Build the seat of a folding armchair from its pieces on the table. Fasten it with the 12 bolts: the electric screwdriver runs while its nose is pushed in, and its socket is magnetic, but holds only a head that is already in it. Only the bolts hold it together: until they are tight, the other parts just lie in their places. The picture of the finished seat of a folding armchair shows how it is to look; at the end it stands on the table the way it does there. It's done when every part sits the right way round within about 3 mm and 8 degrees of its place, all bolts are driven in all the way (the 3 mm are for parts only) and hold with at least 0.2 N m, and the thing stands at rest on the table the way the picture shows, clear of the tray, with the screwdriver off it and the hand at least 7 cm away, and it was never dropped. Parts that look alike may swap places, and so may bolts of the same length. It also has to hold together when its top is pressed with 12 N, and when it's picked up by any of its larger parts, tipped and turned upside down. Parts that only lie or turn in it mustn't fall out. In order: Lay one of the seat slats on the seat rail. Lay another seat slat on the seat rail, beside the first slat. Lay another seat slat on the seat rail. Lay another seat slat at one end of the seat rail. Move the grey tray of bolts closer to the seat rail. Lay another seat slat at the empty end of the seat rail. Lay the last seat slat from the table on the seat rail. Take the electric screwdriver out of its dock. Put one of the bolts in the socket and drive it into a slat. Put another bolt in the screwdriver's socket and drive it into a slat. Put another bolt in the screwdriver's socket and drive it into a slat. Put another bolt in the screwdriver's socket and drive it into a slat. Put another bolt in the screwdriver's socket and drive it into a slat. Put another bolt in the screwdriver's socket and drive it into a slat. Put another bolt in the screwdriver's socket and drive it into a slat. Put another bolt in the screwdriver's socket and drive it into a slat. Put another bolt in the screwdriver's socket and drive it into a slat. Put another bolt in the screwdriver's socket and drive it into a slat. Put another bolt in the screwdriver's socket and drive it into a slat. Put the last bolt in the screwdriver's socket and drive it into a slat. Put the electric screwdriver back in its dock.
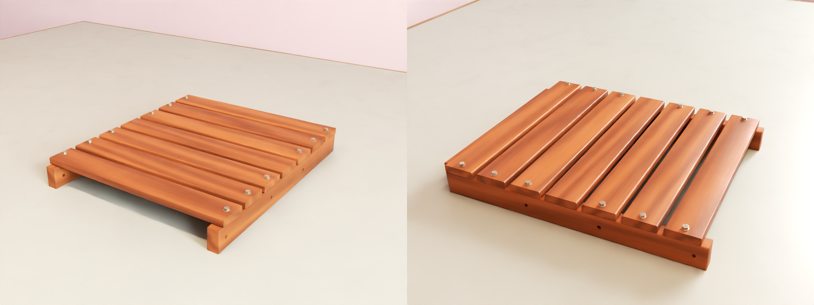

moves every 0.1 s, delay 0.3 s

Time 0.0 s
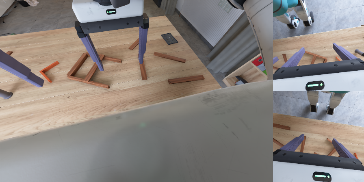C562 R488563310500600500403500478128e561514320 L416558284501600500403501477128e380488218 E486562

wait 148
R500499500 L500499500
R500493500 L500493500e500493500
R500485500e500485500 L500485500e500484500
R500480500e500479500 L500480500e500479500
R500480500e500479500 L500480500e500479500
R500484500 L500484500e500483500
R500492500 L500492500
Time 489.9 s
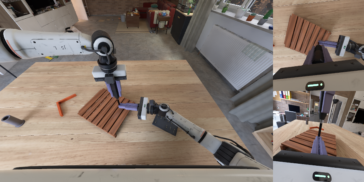C550 R475627329403512519519500598002e588603258 L476600328500600499600500509029e407524298 E500550

L500500500500480500500
L500500500500498500500
L500501500500505500500
L500501499500507500500
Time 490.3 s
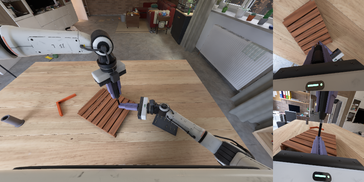C550 R475626329402512519519500598002e588603258 L475600328500600499572500569029e408521297 E500550

L500500499499507500500
L500500500499507500500
L500501500500507500500
L500501500500507500500
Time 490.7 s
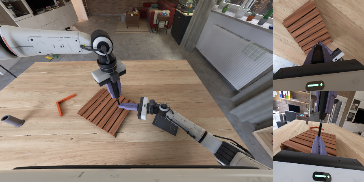C550 R475626329403512519519500598002e588603258 L475600328500600499576500565029e408522297 E500550

hold
L500500500
hold
hold
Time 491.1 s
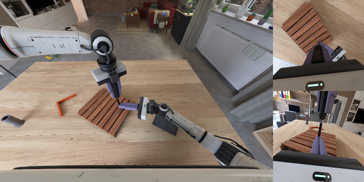C550 R475626329403512519519500598002e588603258 L475600328500600499583500556029e408522297 E500550

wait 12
R500499500500500500514
R500499500500500500508
hold
hold
hold
hold
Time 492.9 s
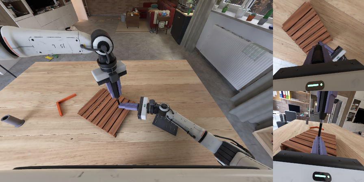C550 R475626329403512519519500598003e588603258 L475600328500600499583501556029e408522297 E500550

hold
hold
R503500499
R509499498
R516496497
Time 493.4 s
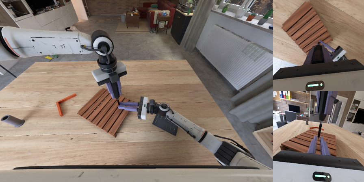C550 R475626329402512519519500598016e588603258 L475600328500600499583501556029e408522298 E500550

R523490496
R528482494 L502499503
R530471492499499500500 L506500508
R527468487492497498500 L511501516
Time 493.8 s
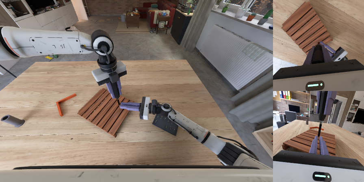C550 R479625328403512519519500598009e591602257 L475600328500600499583501556029e408522297 E500550

R521475478479491494500 L515502527
R514486472469488490500 L517505532
R510496472464489486500 L517509532
R510503474463492481500 L513512525
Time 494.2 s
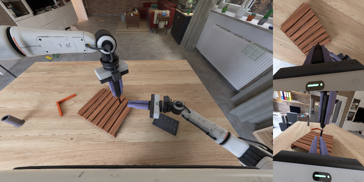C550 R492614324402514517518505598009e606595255 L478601332500600498583501556029e411523299 E500550

R513507479464497476500 L507514513
R515510484467503472500 L502512504
R518511488471508469500 L500505501
R520510492474513468500
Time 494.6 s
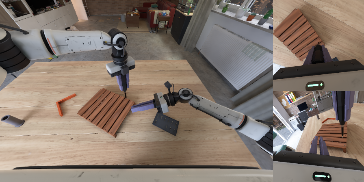C550 R497611312407536489510552585009e613579267 L485605345500600498583501556029e423527304 E500550

R522509497479519467500
R523508501483523467500
R524506505487526468500e493470518
R524504507490529470500
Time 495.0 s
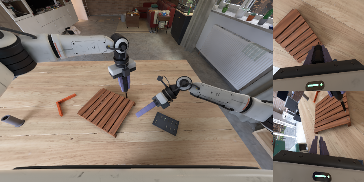C550 R505616306428565475547572551009e613566278 L486608346500600499583501556029e424529304 E500550

R525502510494532472500
R526501512498535473500
R527500512501536475500
R528507511503534478500
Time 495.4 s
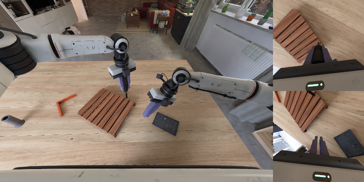C550 R516619307457588481589545509009e611553285 L486608346500600499583501556029e424529304 E500550

R531520507504529481500
R530531503503521486500 L500499500
R525536499501511493500
R520533497
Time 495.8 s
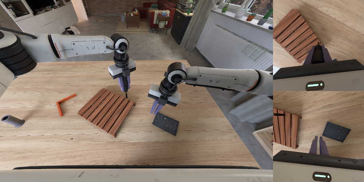C550 R527619311483598495593514465009e607546290 L486608346500600499583501556029e424529304 E500550

R514524498
R508515499
hold
hold
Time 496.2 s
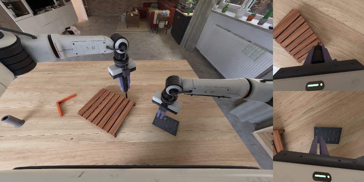C550 R540635311500600500582500442009e608551288 L486608346500600499583501556029e424529304 E500550

hold
hold
hold
hold
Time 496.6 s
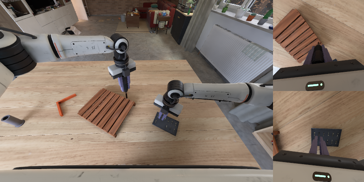C550 R542639311500600500582500442009e609552286 L486608346500600499583501556029e424529304 E500550

hold
hold
hold
hold
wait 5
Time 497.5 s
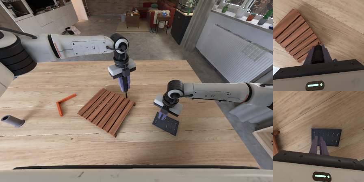C550 R542638311500600500582500442009e609552287 L486608346500600499583501556029e424529304 E500550

hold
hold
hold
hold
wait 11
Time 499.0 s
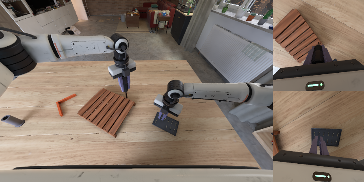C550 R542638311500600500582500442009e609552287 L486608346500600499583501556029e424529304 E500550

hold
hold
hold
hold
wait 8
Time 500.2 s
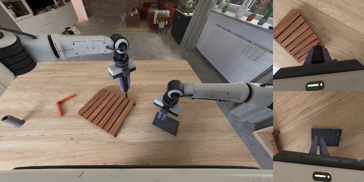C550 R542638311500600500582500442009e609552287 L486608346500600499583501556029e424529304 E500550

hold
R501503501 L499499501
R502506502500499500500 L499500504
R503508503e499500501 L499501504
R503509503500499500500 L500502501
R502508502
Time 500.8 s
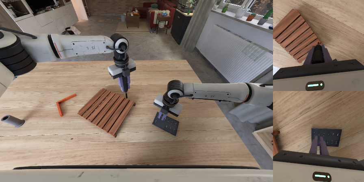C550 R542639311500600500582500442009e609552287 L486608346500600499583501556029e424529304 E500550

R501506500 L500500500
R500505499 L499500500
R500504500 L499501500
R500503500 L500501500
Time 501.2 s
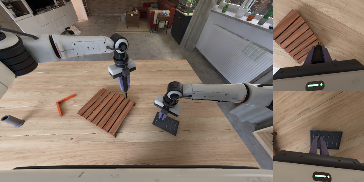C550 R543642312500600500583500444009e609553287 L485609347500600499583501556029e425529304 E500550

R500502500
R500502500 L500500500
R500502500 L500501500
R500502500
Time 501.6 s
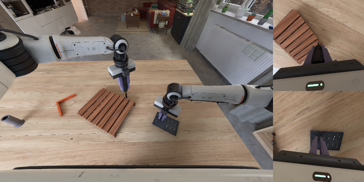C550 R543644312500600500583500444009e609554287 L485609347500600499583501556029e425530304 E500550

L500500500
L500501500
R500500500500499500490 L500502500
L500503500
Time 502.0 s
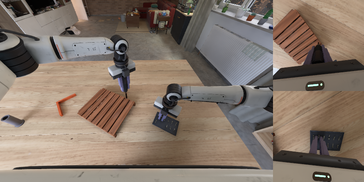C550 R543645312500600500583500444009e609554287 L485610347500600499583501556029e425530305 E500550

L500504500
hold
R501501500
hold
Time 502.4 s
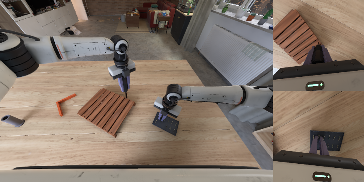C550 R543645312500600500583500444009e609554287 L485610347500600499583501556029e425530305 E500550

hold
L500499500
hold
hold
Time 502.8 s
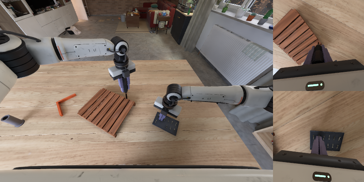C550 R543645312500600500583500444002e609554287 L485611347500600499583501556029e425531305 E500550

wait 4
R500498500
R500490500 L500501500
R499480501 L500502500
R495471502 L500503500
R489465504 L500503500
R481460505500499500500 L500503500
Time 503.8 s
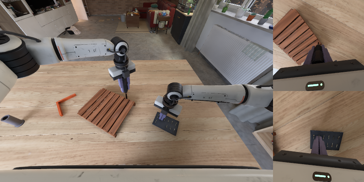C550 R543642313500600500583500444002e609553286 L485612347500600499583501556029e425531305 E500550

R475461504499494503500 L500505500
R470469501497482509500e493488507 L500506500
R467479498495471516500 L500506500e500500500
R469491495495465520500
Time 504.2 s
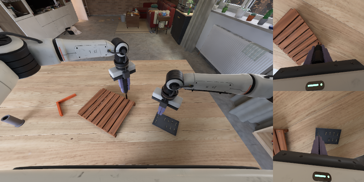C550 R537626315499600500584501446002e607548289 L485612347500600499583501556029e425531305 E500550

R473500495497463523500 L500505501
R475503496502463525500 L500506500
R475500498506464527500
R475498501510466528500 L499505500
